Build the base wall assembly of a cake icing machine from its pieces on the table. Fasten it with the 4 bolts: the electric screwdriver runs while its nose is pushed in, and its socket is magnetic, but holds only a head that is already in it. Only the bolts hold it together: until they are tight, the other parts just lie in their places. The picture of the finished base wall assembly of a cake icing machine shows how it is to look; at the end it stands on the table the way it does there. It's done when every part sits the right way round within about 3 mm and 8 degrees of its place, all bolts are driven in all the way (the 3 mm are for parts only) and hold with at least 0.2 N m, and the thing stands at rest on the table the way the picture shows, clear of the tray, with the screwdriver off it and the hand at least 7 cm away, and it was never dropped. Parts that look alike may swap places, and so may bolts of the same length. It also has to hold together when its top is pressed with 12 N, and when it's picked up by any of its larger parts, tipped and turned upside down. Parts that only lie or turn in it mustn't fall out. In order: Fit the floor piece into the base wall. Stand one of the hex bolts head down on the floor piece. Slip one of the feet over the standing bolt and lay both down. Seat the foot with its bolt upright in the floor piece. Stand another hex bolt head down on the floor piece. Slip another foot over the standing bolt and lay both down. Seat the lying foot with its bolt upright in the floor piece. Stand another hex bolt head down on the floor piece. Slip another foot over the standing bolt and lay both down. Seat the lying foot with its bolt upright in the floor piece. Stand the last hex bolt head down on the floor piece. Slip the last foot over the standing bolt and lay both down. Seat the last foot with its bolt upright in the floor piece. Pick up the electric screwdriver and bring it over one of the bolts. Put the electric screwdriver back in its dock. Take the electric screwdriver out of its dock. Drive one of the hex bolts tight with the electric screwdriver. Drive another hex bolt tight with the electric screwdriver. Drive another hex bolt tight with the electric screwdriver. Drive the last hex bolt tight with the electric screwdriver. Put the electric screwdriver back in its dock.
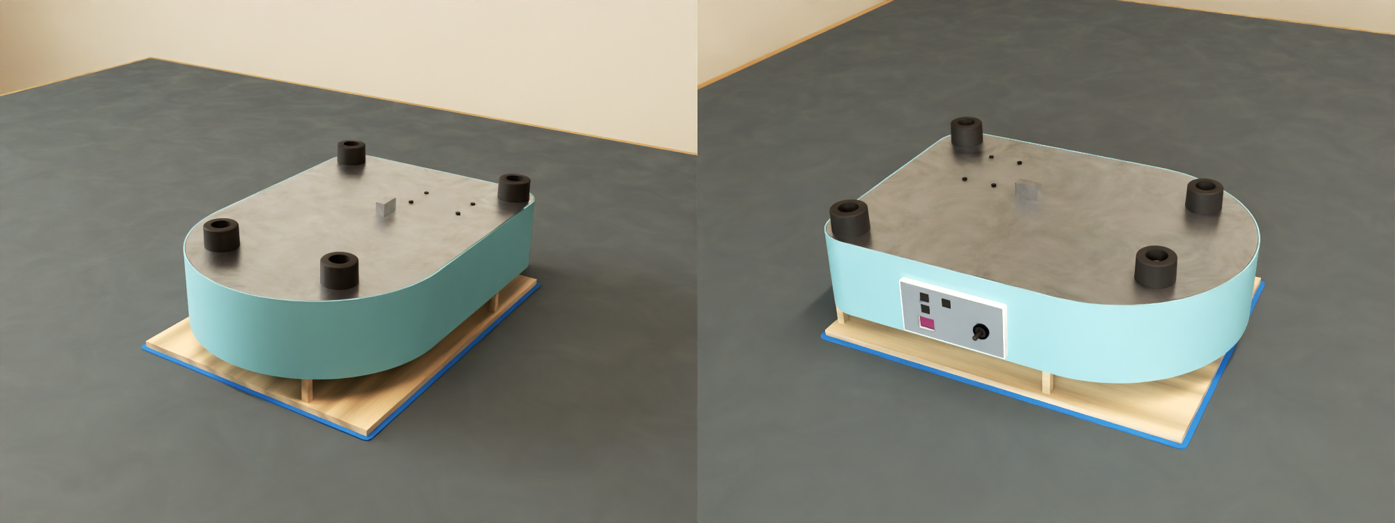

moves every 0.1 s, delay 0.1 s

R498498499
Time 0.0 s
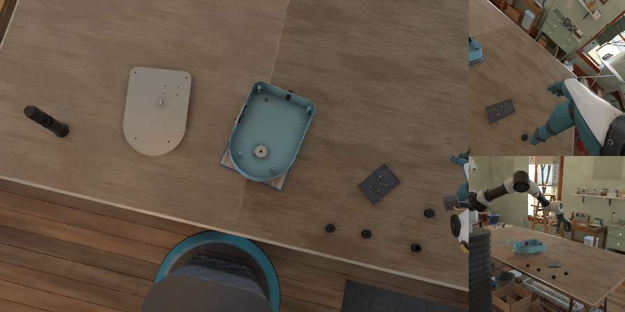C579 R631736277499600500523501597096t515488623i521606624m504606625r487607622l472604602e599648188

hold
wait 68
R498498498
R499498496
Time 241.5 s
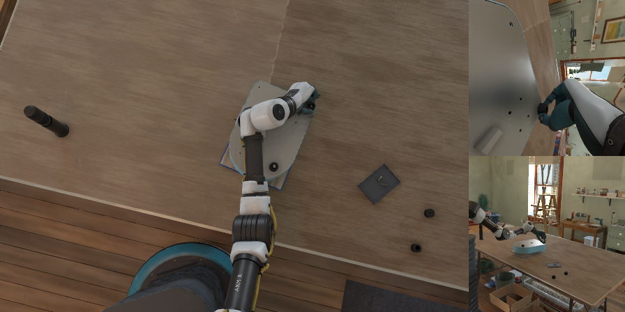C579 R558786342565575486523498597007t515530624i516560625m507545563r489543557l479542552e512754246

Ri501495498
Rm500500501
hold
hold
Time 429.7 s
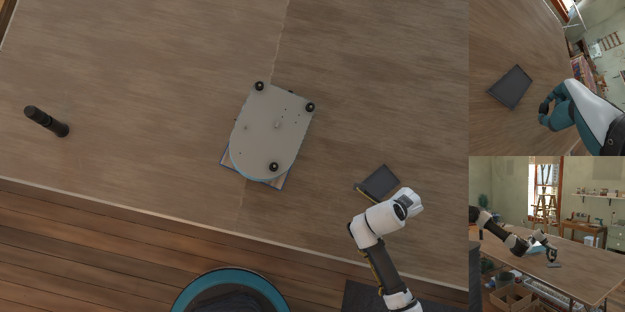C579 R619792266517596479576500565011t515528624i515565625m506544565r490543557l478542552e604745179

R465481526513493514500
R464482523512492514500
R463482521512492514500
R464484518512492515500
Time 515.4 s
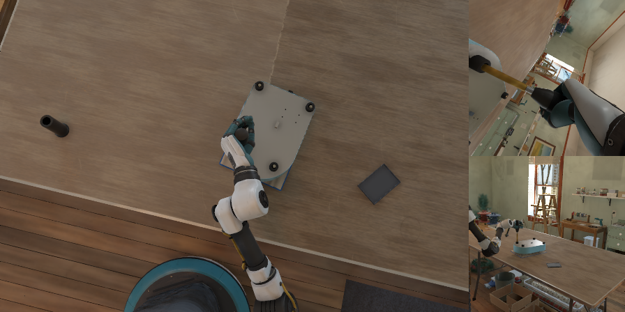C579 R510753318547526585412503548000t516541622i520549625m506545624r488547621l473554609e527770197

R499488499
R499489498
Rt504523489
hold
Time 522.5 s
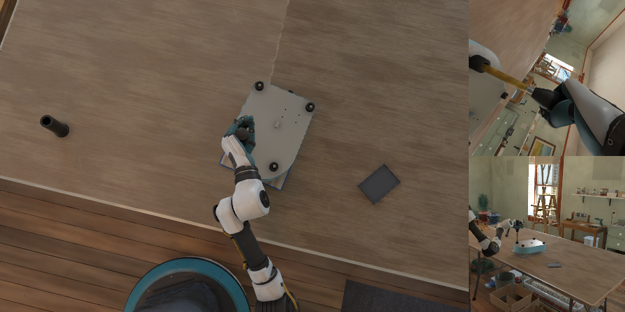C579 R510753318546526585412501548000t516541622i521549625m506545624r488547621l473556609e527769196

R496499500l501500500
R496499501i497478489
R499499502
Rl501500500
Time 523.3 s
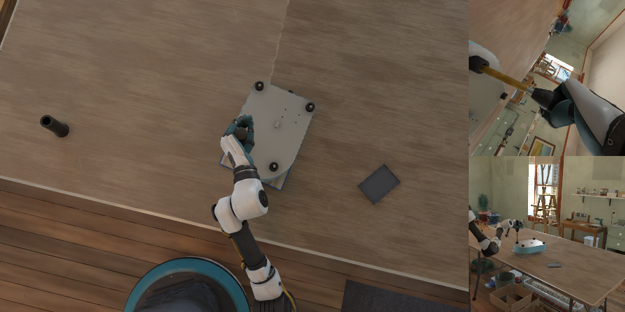C579 R510753318547525585412501548000t516541622i521549625m506545624r488547621l474557609e526770197

R499503499l501501500
R499503499
R500503499
R500503499
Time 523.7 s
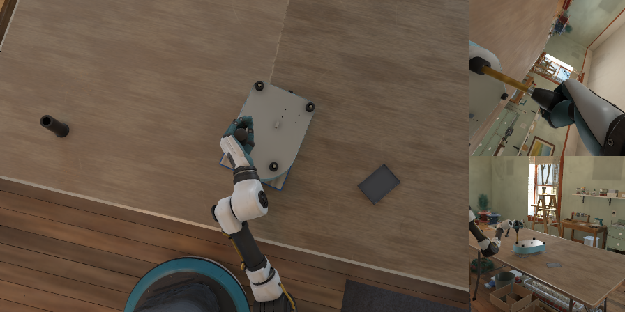C579 R509753318547525585412501548000t516541622i521549625m506545624r488547621l474557609e526770196

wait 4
Rl502500499
hold
Rl502501500
Rl501503500
hold
R500501499
R499498499t505522490l498503500
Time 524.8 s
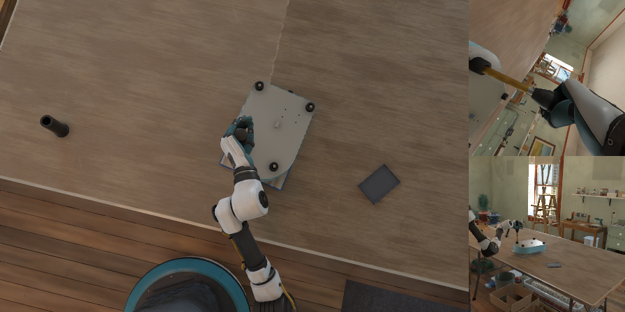C579 R510754318546525585412501548000t516541622i521549625m506545624r488548621l474559608e526770196

R499496499
R499493499
R499491499
R498489498
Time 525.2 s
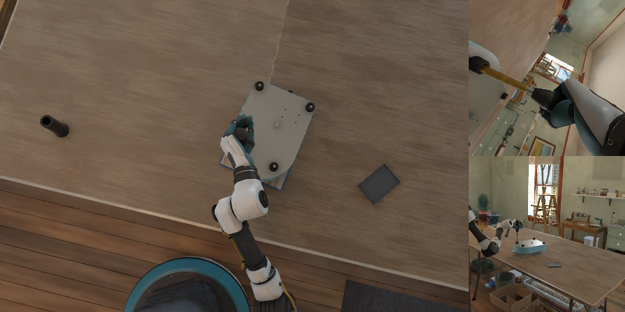C579 R510753318547526585412501548000t516541622i521549625m506544623r488547621l472561608e526770197

R498488498
R499489498
R499491499
R499493499
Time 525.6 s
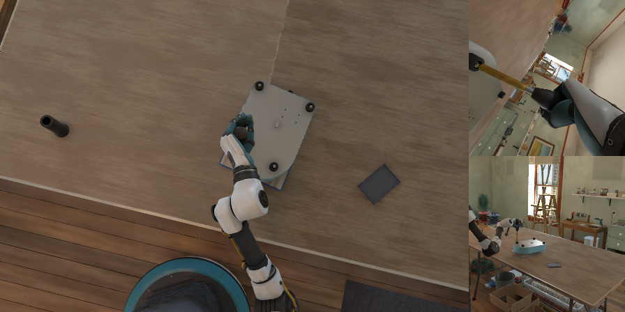C579 R509750318547525585412501548000t516541622i521549625m506544623r488547621l472561608e527769198

hold
hold
hold
hold
hold
hold
hold
hold
Rt505522491
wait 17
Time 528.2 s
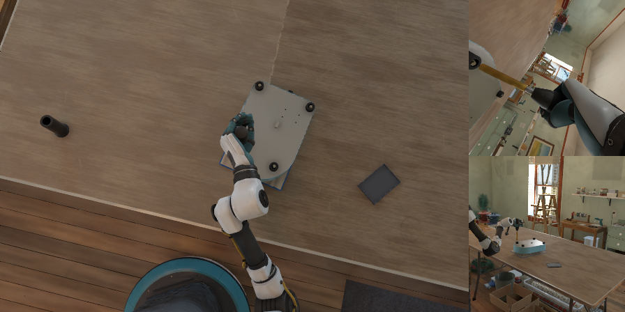C579 R509749318547525585412501548000t516541622i521549625m506544623r488547621l472561608e527769198

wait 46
Ri497477487
hold
hold
Ri497477488
Rt506522490
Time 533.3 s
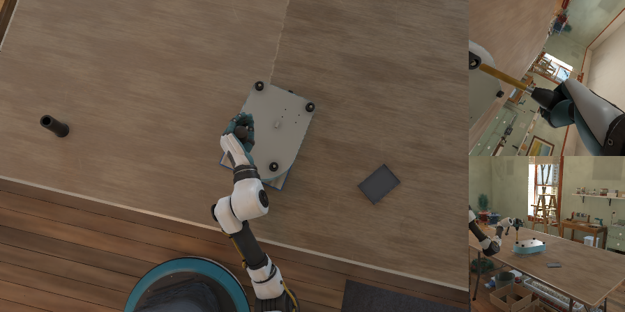C579 R509749318547525585412501548000t516541622i521548625m506544623r488547621l472561608e527769198

hold
hold
Rt505521491
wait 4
R499498499
R500502498501500500500
R501506498501500501500
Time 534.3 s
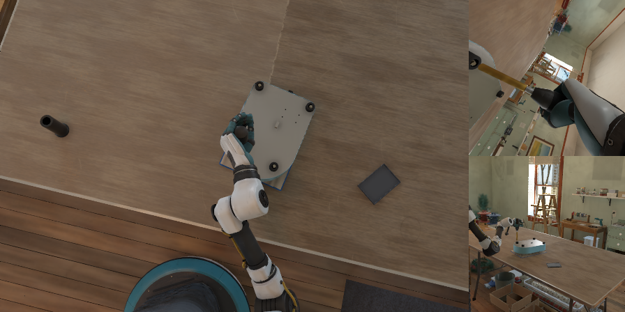C579 R509749318547525585412501548000t517541622i521549625m506544623r488547621l472561608e527769198

R501507498
R501504498500500501500
hold
R500500498
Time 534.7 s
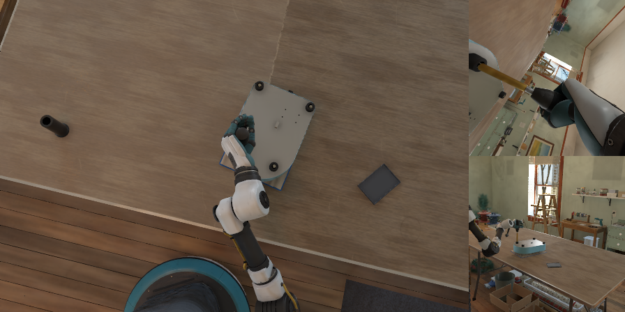C579 R510752318546524585412500548000t517541622i521549625m506544623r488547621l472561608e527769196

R500499498
R502500498
R502500500
R500500502
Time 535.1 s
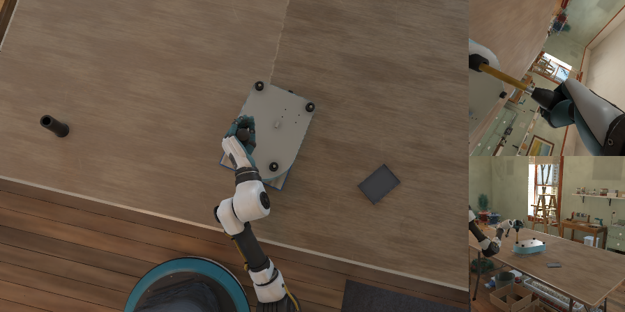C579 R510752318546524585412500548000t517541622i521549625m506544623r488547621l472561608e528769196

R498500503
R496500502
R495499500
R495499498t505521491
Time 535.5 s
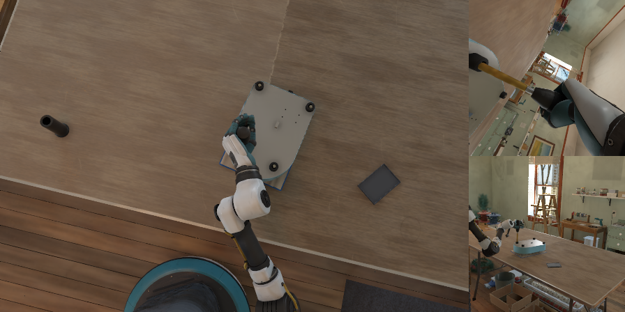C579 R511752319546525585412500548000t517541622i521549625m506544623r488547621l472561608e527769197

R496499497
R497499496
R499499495
R501499496
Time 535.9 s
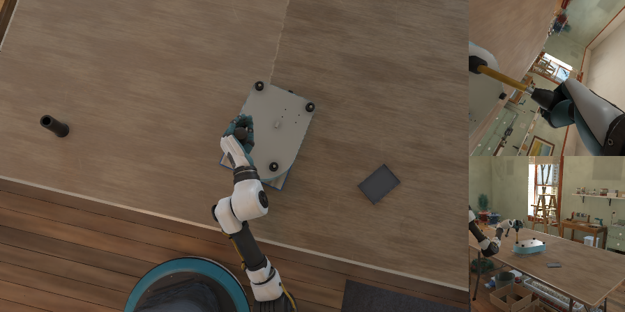C579 R509752318546525585412500548000t516541622i521549625m506544623r488547621l472561608e526770196

R503499498
R503499500
R501500502
R499500503
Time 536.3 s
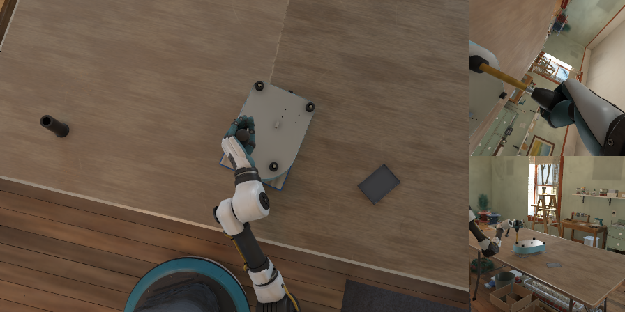C579 R510752317546525585412500548000t517541622i521549625m506544623r488547621l472561608e528769196

R497499502
R496499500
R496499498
R498499496
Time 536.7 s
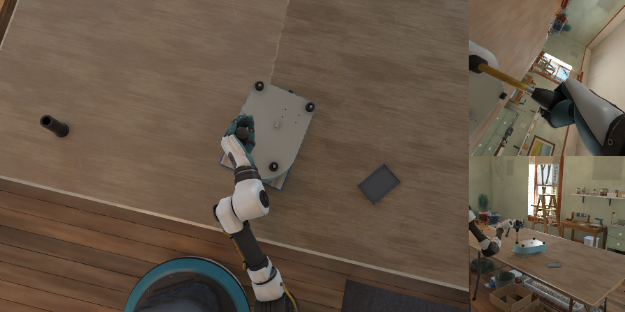C579 R510752318546525585412500548000t517541622i521549625m506544623r488547621l472561608e527770197

R500500497
R501500499
R500501500
hold
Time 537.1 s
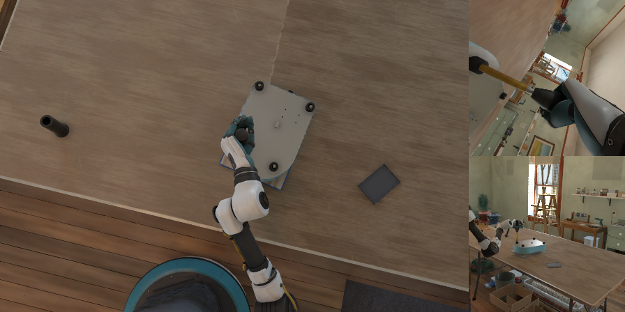C579 R510752318546525585412500548000t517541622i521549625m506544623r488547621l472561608e527770196

R499500500
hold
hold
hold
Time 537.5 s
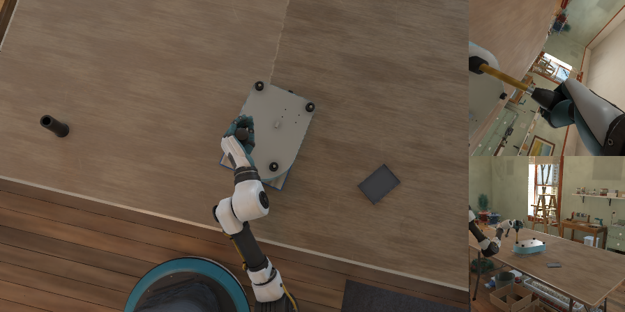C579 R510753318546525585412500548000t517541622i521549625m506544623r488547621l472561608e527770196

hold
hold
hold
hold
hold
Rt505520492
hold
hold
hold
Rt505521491
hold
Ri497476487
hold
hold
hold
hold
Ri497476487
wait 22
R499498499
R500498499
R501498500
R502499501
hold
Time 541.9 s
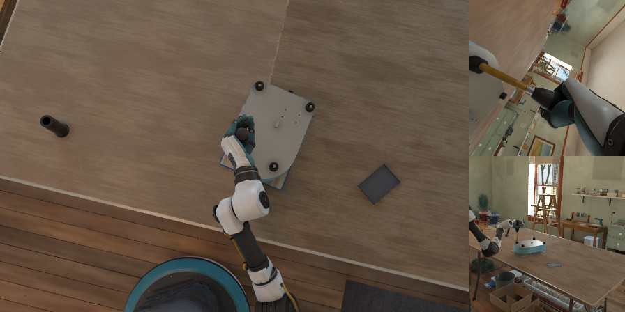C579 R510752318546525585412500548000t517541622i521549625m506544623r488547621l472561608e527769196

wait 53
Rt505520492
hold
hold
hold
hold
hold
hold
hold
hold
hold
hold
hold
hold
hold
hold
hold
hold
hold
hold
hold
hold
hold
hold
R500498498
hold
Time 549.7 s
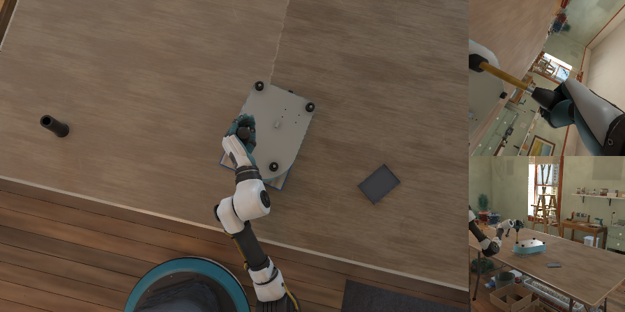C579 R511752318546525585412499548000t517541622i521549625m506543623r488547621l472561608e528769196

R500498497
R499498497
R499497497
R499498498501500499500t503515495i498483492m499497499
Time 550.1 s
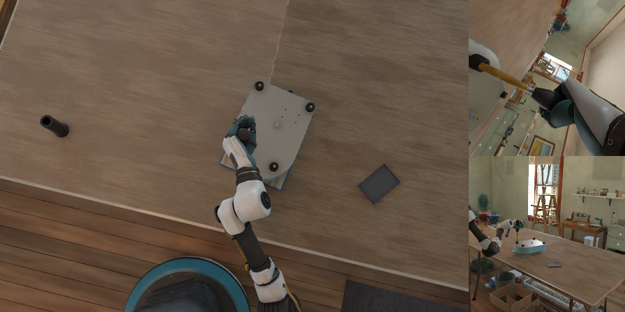C579 R511752318546525585412500548000t517541622i521549625m506543623r488547621l472561608e529769196

Rt501504499i499495498m500499500
Rt500499500i500501500m500502500r500501500l500501500
Rt500497500i500503500m501504500r500504500l500504500
Rt500495500i500506500m501506500r500507500l500506500
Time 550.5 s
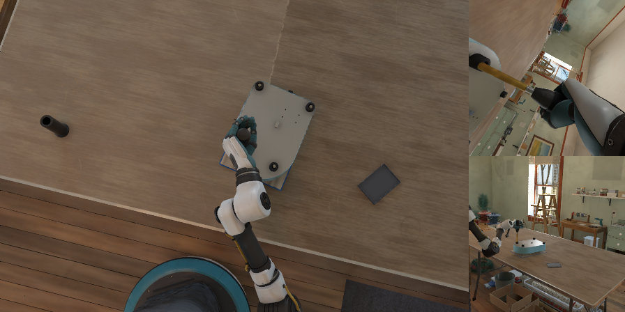C579 R511752317547524585412500548000t517539622i521551626m505544623r488548621l472562608e529769195

Rt499490501i500512499m501509501r500511500
Rt499491502m500513502r500510500l501502501
Rt499497502i500506500m499508501r500508500
Rt499501501i500501501m499507501
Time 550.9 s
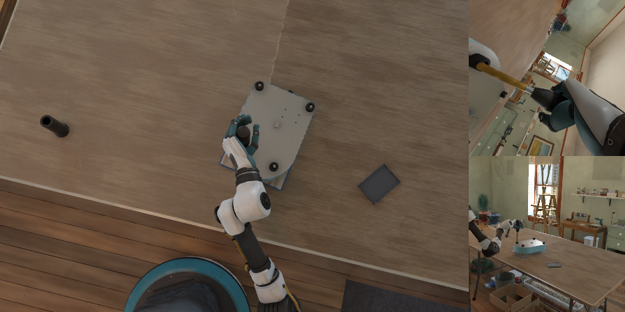C579 R511752317547524585412500548014t516530624i521562625m506556625r488559621l472567609e529769195

Rm498504501
Rt500506500i500496500m499496500r500496500
Rt500501500i500494500m499496500
Rm500495500
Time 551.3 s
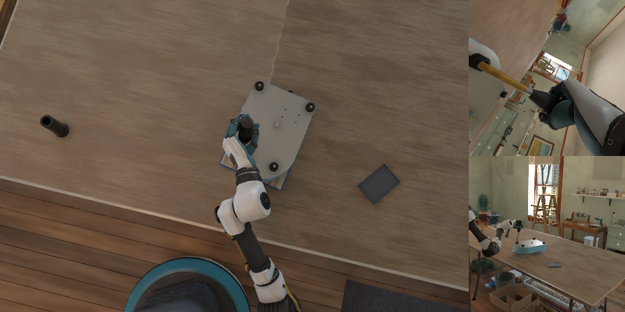C579 R511752317547524585412500548013t515532624i521561626m504560625r488561621l473567609e529769195

Ri500499500m500495500r500496500
Ri500501499m500495500r500496500
Rt500508498i500495498m500499499r500493500l500499500
R499498499t501519494i499488496m500498498
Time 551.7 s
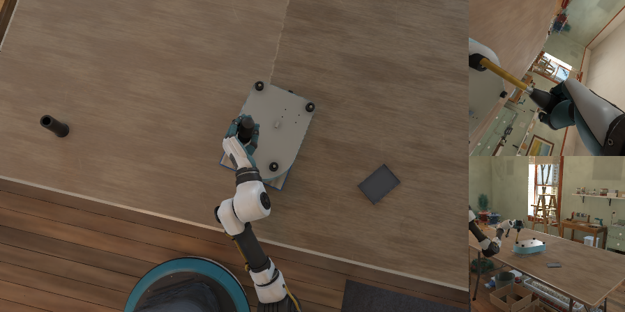C579 R511752318547524585412500548008t515532624i521559625m504552625r488555621l473567609e529769195

Rt503528488i499483494m500496496l500498500
Rt503528488i499484494m500495497r501495498
Rt503524489r501494497l500497499
Rt502521492
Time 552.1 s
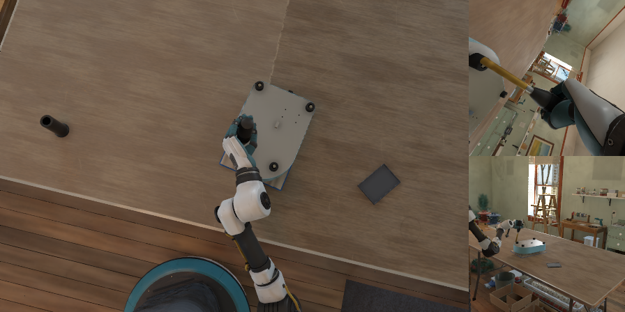C579 R511752318547524585412500548000t516540622i522555624m504548622r488552622l472566610e529769195

hold
Ri498484493r501496498
Rt502522491
Rr500497499
Ri498486495r500498499l500499500
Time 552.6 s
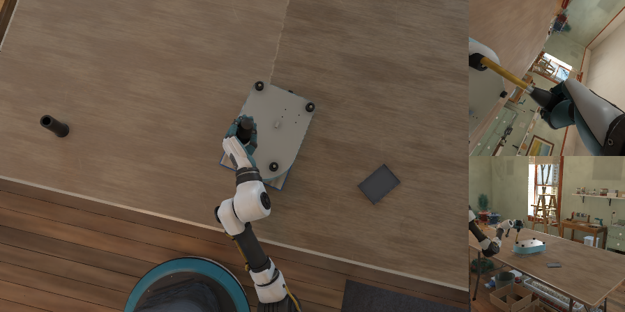C579 R511752318546524585412500548000t516539622i522554624m504547621r488551620l473565609e529769196

hold
Rr501497499
Ri497484493
Rr500497499
Rt502521491
Ri502485494
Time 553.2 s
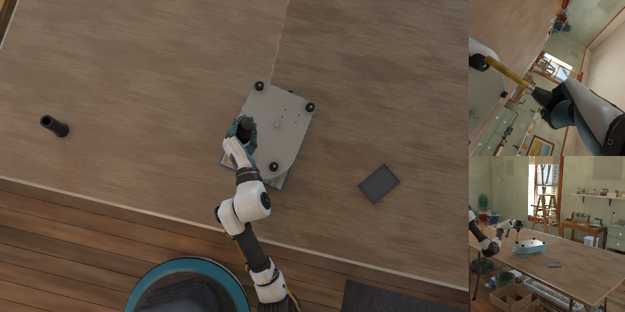C579 R511752318546524585412500548000t515539622i517554624m504547621r488550620l473564609e529769195

Ri503486495
Ri502484494
Rt501519492l500499500
Ri497486495
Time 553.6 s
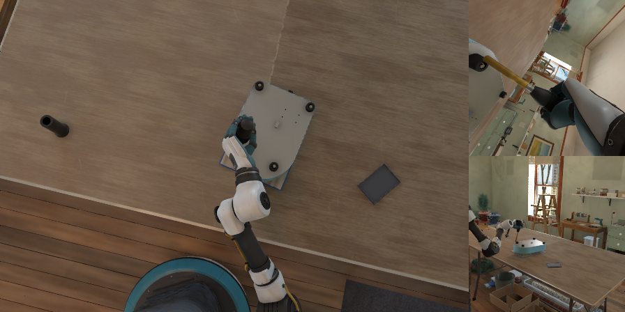C579 R511752318546524585412500548000t517540621i523555624m504547621r488550620l473564609e528769196

Ri495487495
Ri496487495
Rt501520493i499485494r501497499l501498500
hold
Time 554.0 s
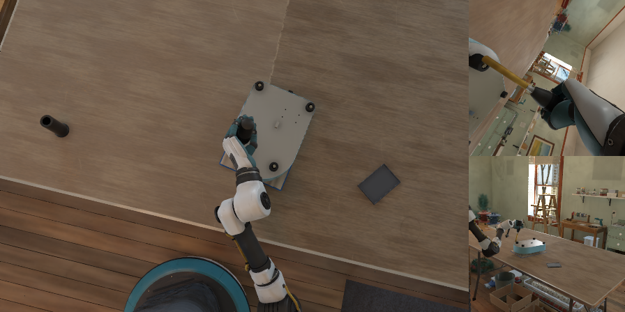C579 R511752318547524585412500548000t516540621i520554624m504547621r488550620l472564609e529769195

hold
hold
hold
hold
Ri499486494
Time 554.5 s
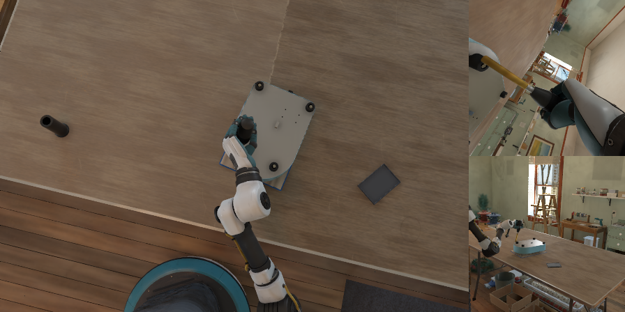C579 R511752318547524585412500548000t516539622i521554624m504547621r488550620l473564609e528769195

hold
hold
Ri497488495
Ri497489496
